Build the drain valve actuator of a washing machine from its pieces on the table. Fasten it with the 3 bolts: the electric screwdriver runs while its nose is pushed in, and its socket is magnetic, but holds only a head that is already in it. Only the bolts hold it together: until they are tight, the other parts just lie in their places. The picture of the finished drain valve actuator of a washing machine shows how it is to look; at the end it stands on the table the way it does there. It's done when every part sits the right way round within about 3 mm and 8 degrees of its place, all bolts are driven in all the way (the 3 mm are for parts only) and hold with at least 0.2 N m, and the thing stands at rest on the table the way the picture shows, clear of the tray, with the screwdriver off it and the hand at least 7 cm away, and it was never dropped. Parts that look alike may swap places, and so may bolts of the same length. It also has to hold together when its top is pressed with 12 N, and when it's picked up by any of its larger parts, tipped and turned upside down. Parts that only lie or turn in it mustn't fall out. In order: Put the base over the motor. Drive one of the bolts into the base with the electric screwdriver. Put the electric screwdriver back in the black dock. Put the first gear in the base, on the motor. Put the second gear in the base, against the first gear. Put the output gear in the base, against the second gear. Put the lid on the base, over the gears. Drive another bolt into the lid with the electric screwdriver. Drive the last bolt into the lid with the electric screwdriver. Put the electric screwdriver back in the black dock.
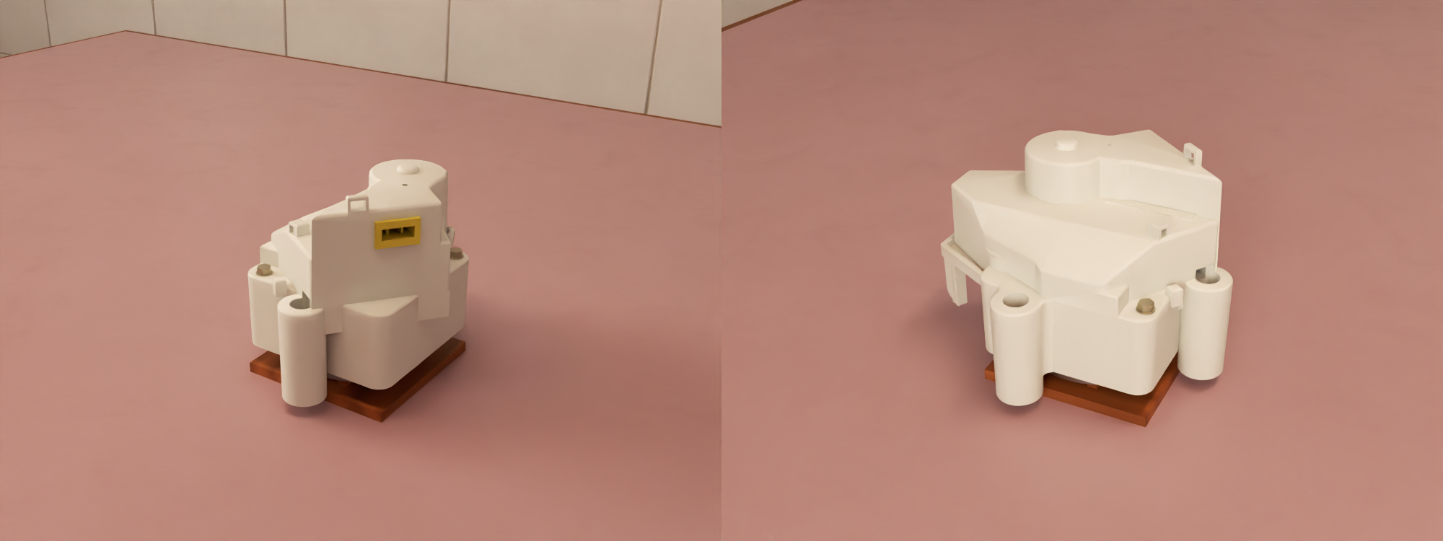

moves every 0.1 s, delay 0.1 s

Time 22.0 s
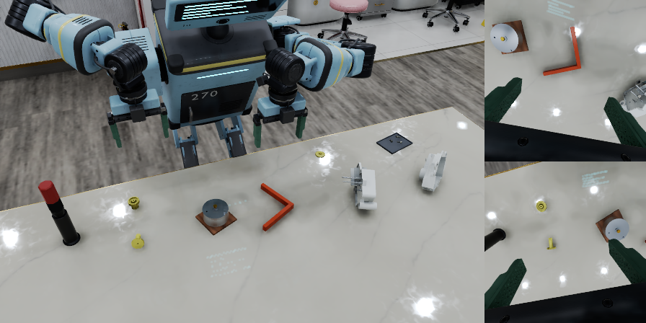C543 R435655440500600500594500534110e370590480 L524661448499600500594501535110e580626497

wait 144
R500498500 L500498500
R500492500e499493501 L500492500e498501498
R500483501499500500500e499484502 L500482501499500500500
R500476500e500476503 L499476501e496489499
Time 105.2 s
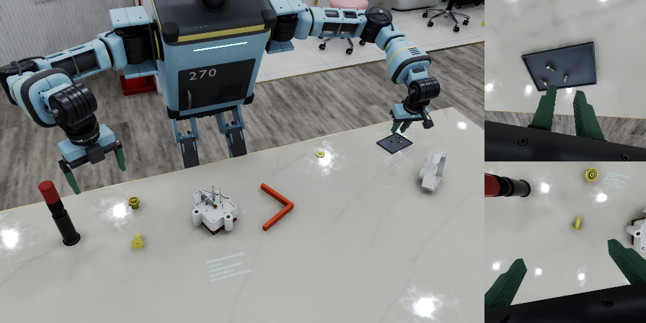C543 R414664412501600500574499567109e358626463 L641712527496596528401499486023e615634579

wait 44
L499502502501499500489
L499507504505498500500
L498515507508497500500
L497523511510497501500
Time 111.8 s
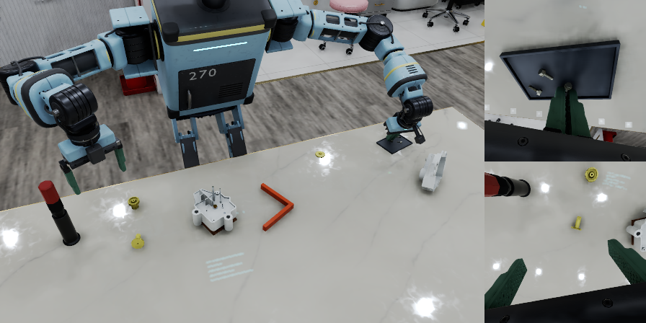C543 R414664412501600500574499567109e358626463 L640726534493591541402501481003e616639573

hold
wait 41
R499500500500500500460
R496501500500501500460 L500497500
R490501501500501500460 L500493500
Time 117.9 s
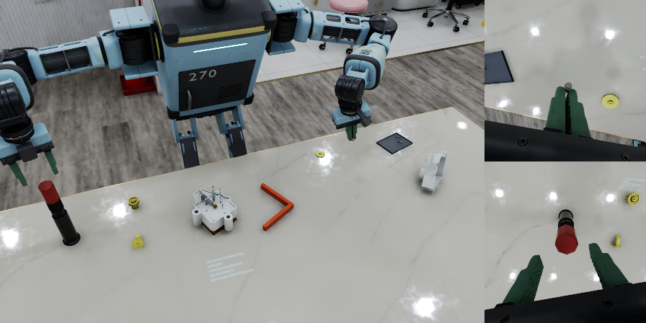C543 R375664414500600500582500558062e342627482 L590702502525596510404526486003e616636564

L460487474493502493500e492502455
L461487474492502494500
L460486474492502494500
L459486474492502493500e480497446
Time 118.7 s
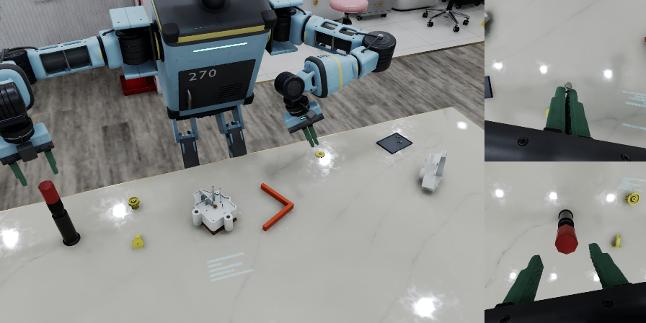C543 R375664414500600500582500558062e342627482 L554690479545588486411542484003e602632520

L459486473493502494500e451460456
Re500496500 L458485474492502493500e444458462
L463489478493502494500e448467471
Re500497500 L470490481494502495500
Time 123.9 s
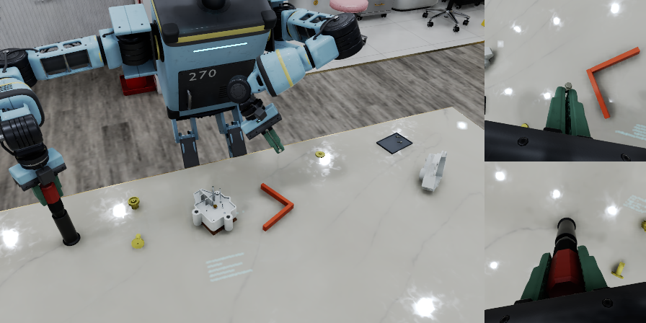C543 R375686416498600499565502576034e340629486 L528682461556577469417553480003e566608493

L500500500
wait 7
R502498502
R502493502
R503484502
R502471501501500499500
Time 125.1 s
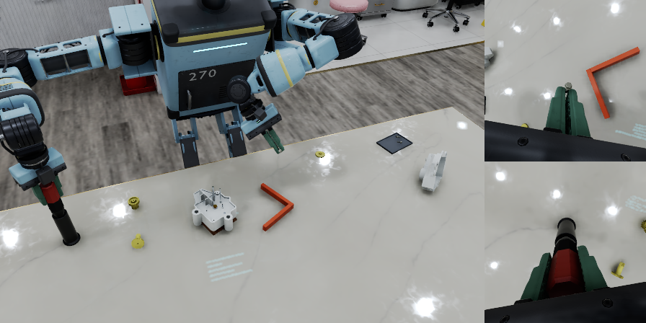C543 R375685417498600499565502576034e340629486 L528682461556577469417553480003e566608493

R501463500
R500457500
R500456500
R502457499
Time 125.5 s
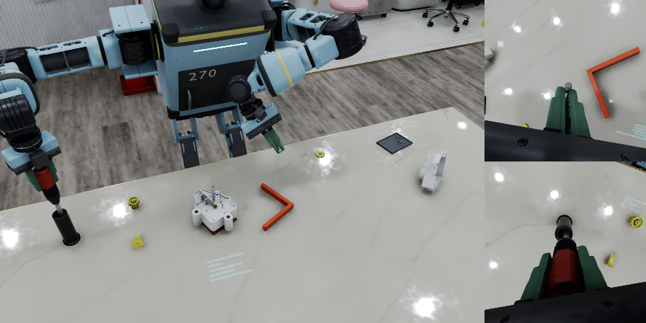C543 R375671417499600500565500576034e341628484 L528682461556576469417553480003e566608494

R508464500501500499500
R517473501503501499500
R528482502504502498500
R539489503505502497500
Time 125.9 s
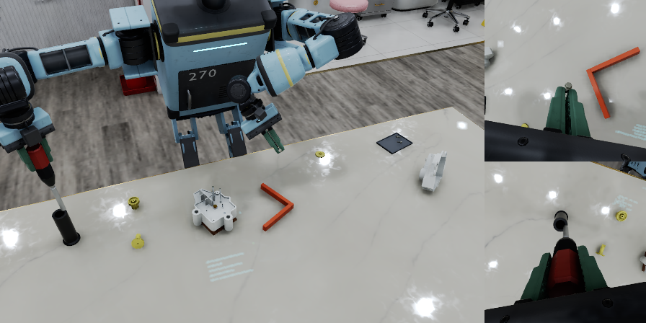C543 R379655417500600502566498575034e344627479 L528682461557576469418553480003e566608493

R548493505506502496500e516497477
R552495505507503496500
R554494504507503496500
R553495505507503496500e523497475
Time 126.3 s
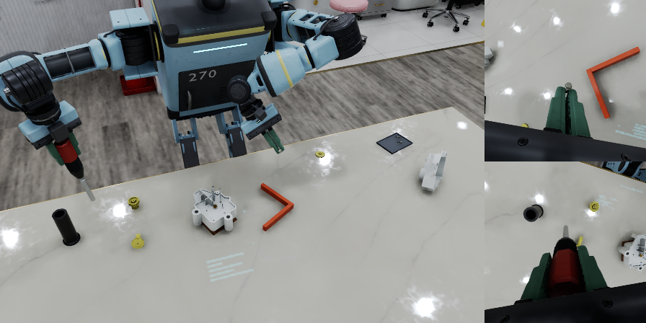C543 R398652419505599511568488572034e352626469 L528682461556577469417553480003e566608493

R553496506507503496500e523493478
R553494506507503495500
R554492505507502495500e527489479
R553495505508502496500
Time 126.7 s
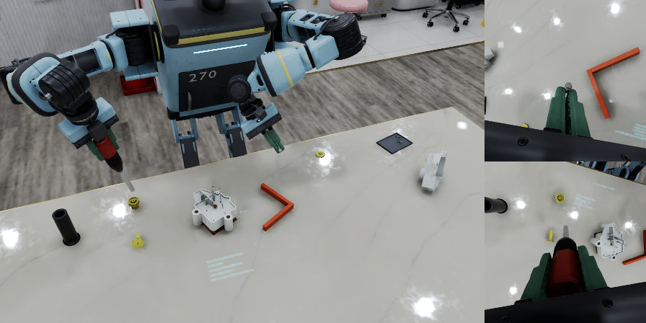C543 R422649422512597521570477567034e362624459 L528681461557576469418553480003e566608494

R552494505507503496500e531493481
R554495505507503496500
R553495504507503496500
R552498504508502497500
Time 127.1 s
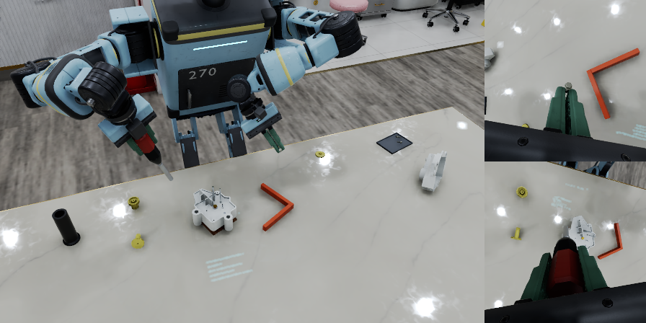C543 R445647424519593531571465561034e377620450 L528681461557576469418553480003e566606494

R553493503507502496500e538497485
R552494503507503496500
R551494503508503497500
R552493504508502497500
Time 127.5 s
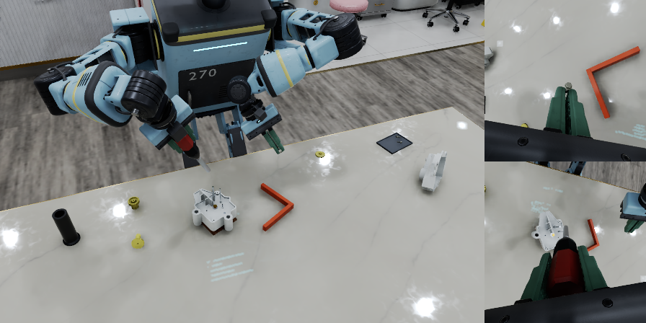C543 R469646426524588542571455554034e394621443 L528682461556577469417553480003e566608493

R553495504507502496500e543498494
R553493505507503496500
R550493505507503497500
R547496505507502497500
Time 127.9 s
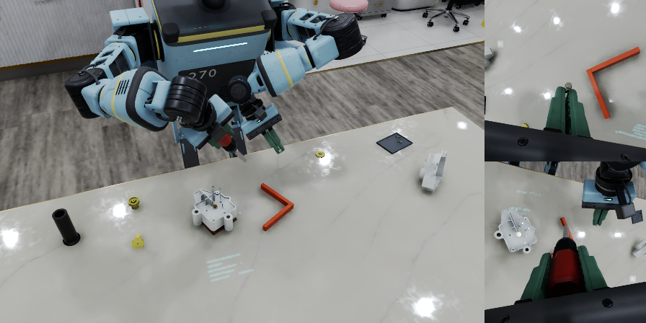C543 R492643428530581551571446545034e414620441 L528682461556577469417553480003e566608493

R541501505506502497500
R531504507504501498500
R519505507502501499500e513501502
R510505506
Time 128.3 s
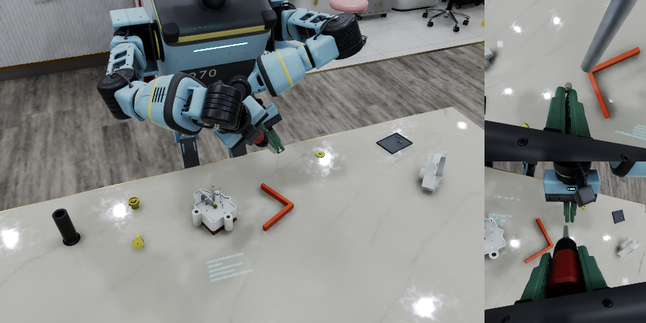C543 R510643431533575557570440539034e430622442 L528682461556577469417553480003e566608493

R504504504
hold
hold
R499499500501500499500
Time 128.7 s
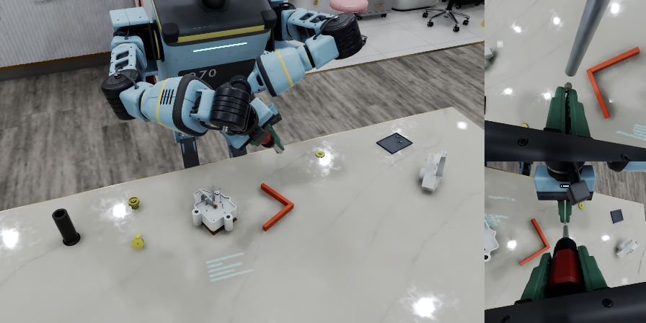C543 R513646433534575557570440538034e431622442 L528682461556577469417553480003e566608494

hold
R500499500
hold
hold
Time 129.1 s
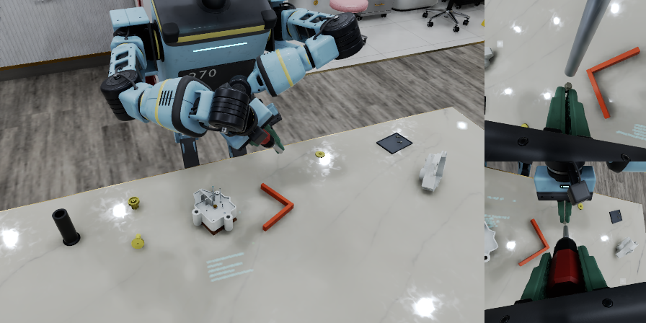C543 R512646433534574557570439537034e431623442 L528682461556577469417553480003e566608494

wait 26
R500499501
R500501503
R500504506
R500505507
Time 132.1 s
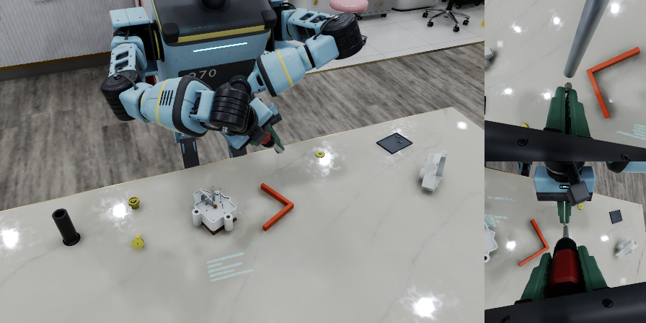C543 R513646433534574557570439537034e431623442 L528682461556577469417553480003e566608493

R500504507
R499503507
R500504507
R501505507 L499498499
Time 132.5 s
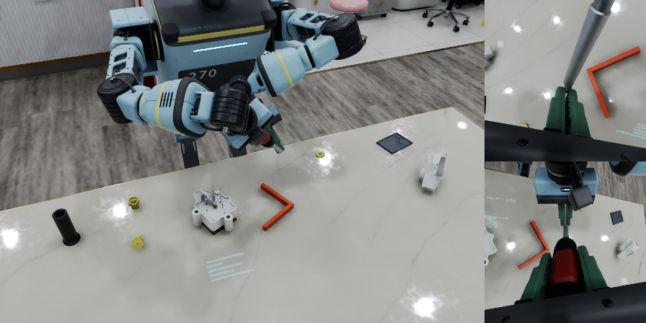C543 R512648436535574557570439537034e428625442 L528682462556577470417553480003e566608493

R502504506 L499497499499500500500
R503504505
R503504503
R504504502
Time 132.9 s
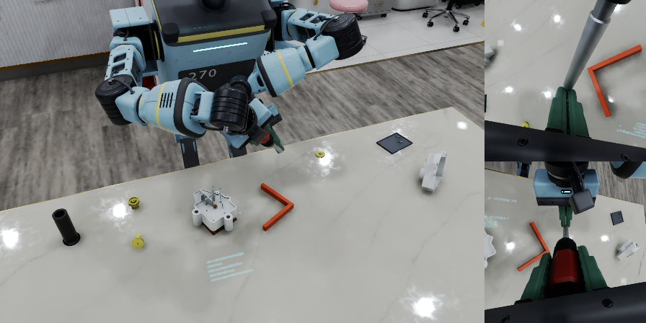C543 R513649437535575557570439537034e427625441 L528682462557577470418553480001e566608494

R505504501
R504503503
R501500507
R498500507
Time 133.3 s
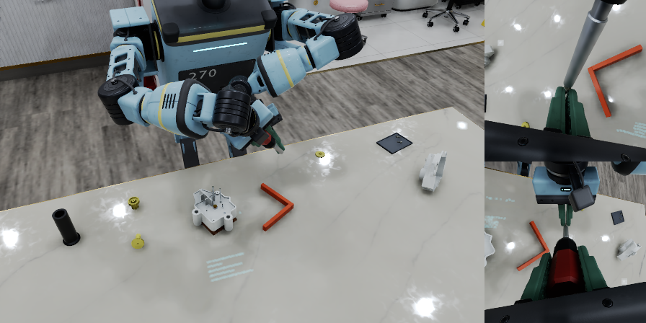C543 R514649437534575557570439538033e429625442 L529682462557577471418553480002e566608494

R497502505
R498504502
R500504499
R503503499
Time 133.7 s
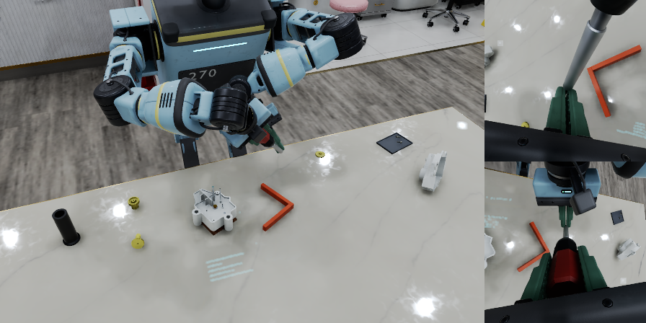C543 R512649438536574556570439537034e426626441 L528682462556577470417553480002e566608494

R504501501
R504499503
R502498505
R499500505
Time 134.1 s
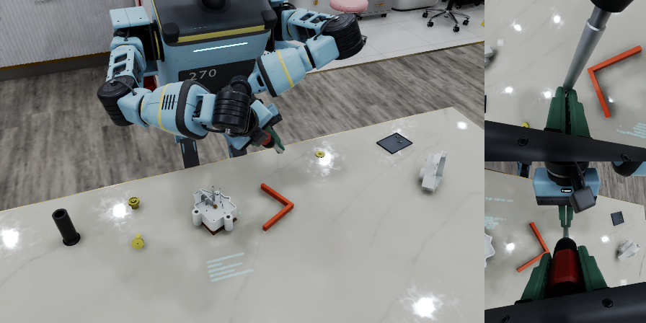C543 R513650437534574557570439537034e428626442 L528682462557577470418553480002e566608494

R498502504
R499503502
R500503500
R502502500
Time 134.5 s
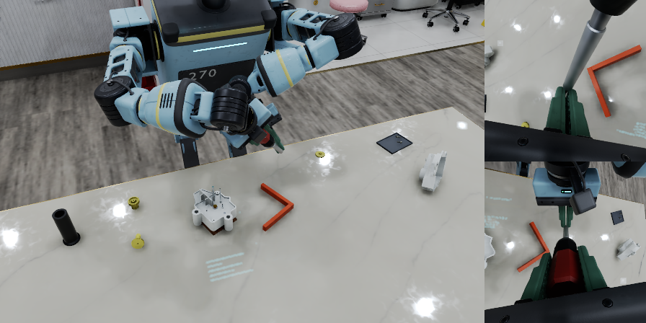C543 R513649438535575556570439537034e426626441 L528682462557577470418553480002e566608494

R503501501
R503500503
R502500504
R501500503
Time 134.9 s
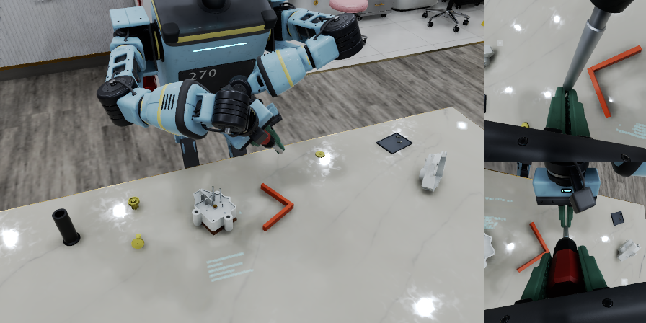C543 R513650438534574557570439537034e428626442 L528682462557577470418553480002e566608493

R500501502
hold
hold
hold
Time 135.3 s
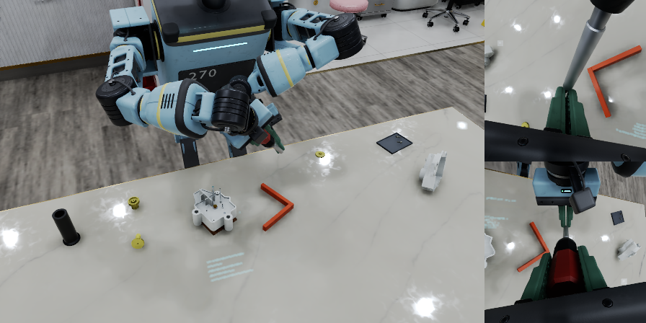C543 R513649438535575557570439537034e427626441 L528682462557577470418553480002e566608494

L499498498
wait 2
R501502503
hold
R502503504
R502503504
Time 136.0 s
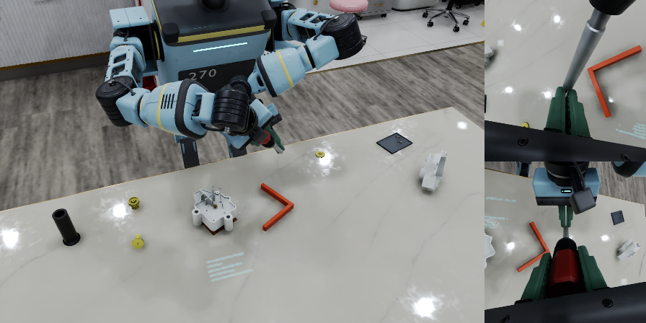C543 R513650438535575557570439537034e427626441 L528682462557577470418553480002e566608493

R502503504
R502503504
L499498497
R500499500500500500500 L500500501500500500500
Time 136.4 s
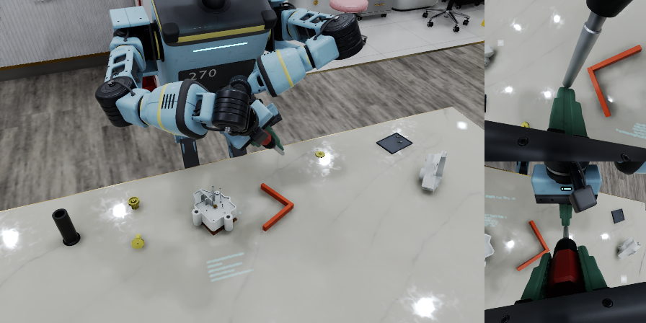C543 R514651438536575555570439538034e427627441 L528682462556577470417553480000e566608494

hold
hold
R500498500
hold
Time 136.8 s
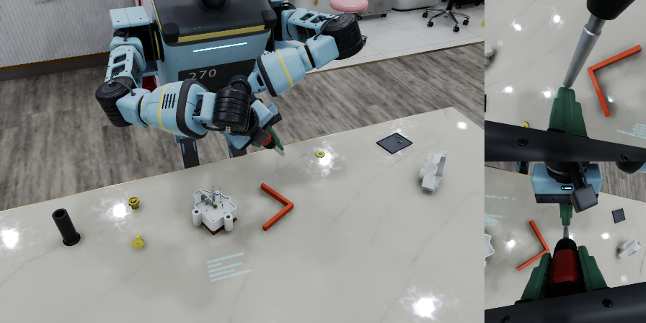C543 R514651438535575555570440538034e427627441 L528682462556577470417553480000e566608494

L500500500
hold
hold
L500500500500500500515
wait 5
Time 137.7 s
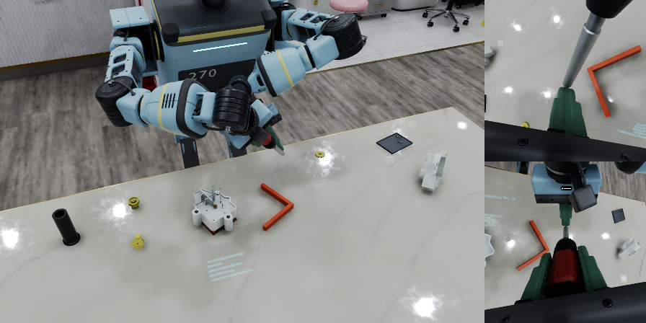C543 R514651438535575555570440538034e427626441 L528682462556577470417553480000e566608494

hold
hold
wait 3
R499498499
R497495497
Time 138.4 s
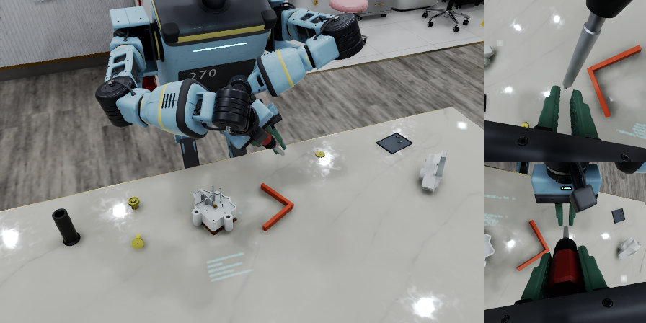C543 R514651438535575555570440538034e427626441 L528682462556577470417553480015e566608494

R496492495
R496490493
R496491494
R497493495
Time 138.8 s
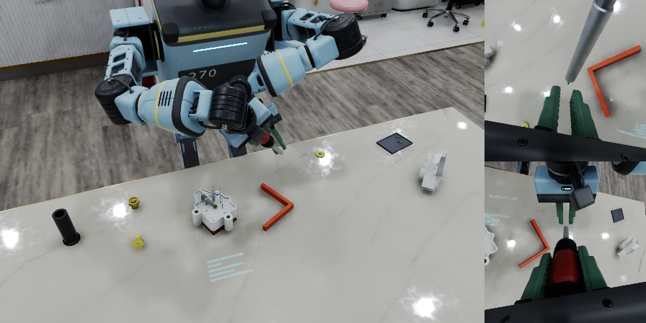C543 R512647435535575555570439538034e427625441 L528682462556577470417553480015e566608494

R498496497
hold
hold
hold
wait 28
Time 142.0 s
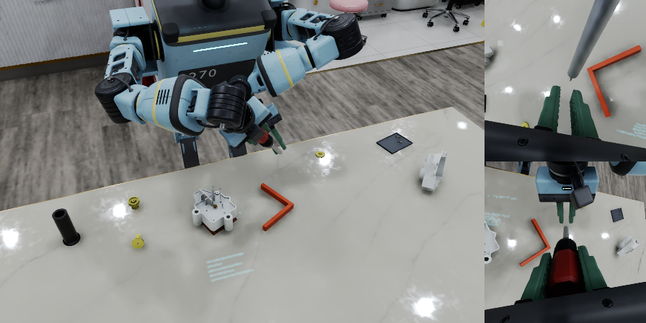C543 R511646434535575555570440538034e427624441 L528682462556577470417553480015e566608494

hold
hold
hold
hold
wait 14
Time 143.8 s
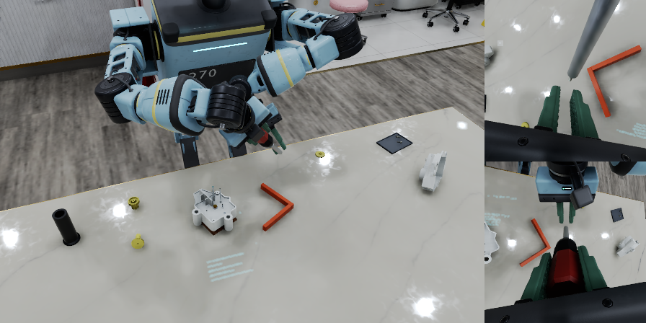C543 R511646434535575555570440538034e427624441 L528682462556577470417553480015e566608494

hold
hold
hold
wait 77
R496497500498500501500 L497497502e496495500
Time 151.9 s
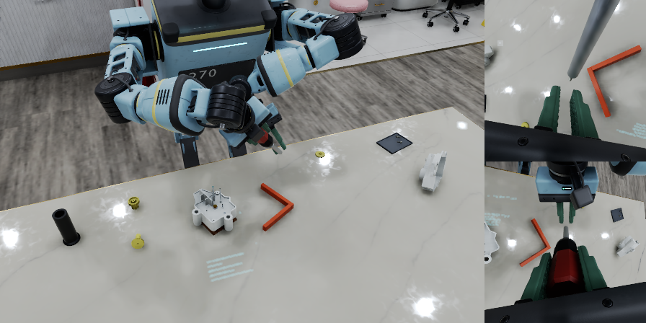C543 R511646434535575555570440538034e427624441 L528682462556577470417553480015e566608494

R490494500496500502500 L495493503e493488501
R480492500492499504500e484490498 L495488505500500501500e493481503
R470496500488498507500 L497487509501500502500
R462499500484498510500 L506485511503500503500
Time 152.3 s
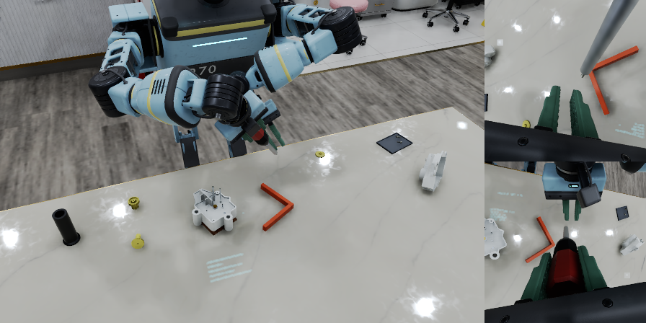C543 R507644434532580550572445542034e423620442 L527679463556577470417552480015e564603494

R458495499481498511500 L518481508503500505500
R455510500481498513500 L532490510505500508500
R456517501481497512500e466491504 L542494509505500510500e553497537
R462522501483497511500 L548496509505500510500
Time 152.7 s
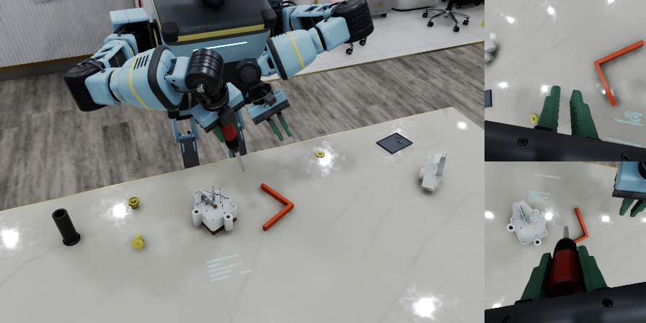C543 R489646434516595526578471556034e409616442 L534673467550583474413547483015e576599502

R469525501486498509500 L549496510506500510500
R477525500491499507500 L549495510506500510500
R483523500494499505500 L549495510506500510500
R491516500 L549495510506500510500
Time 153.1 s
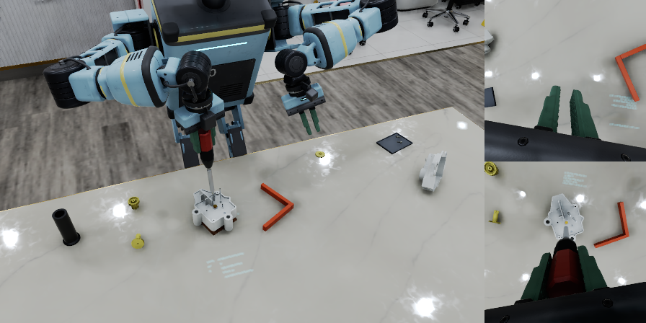C543 R475657434502600504578495562034e398616443 L555671472536591481407533486015e599602523

R496510500499500501500 L549494511505499510500
L549494510505499510500
L550494510506500510500
L549493510506500510500
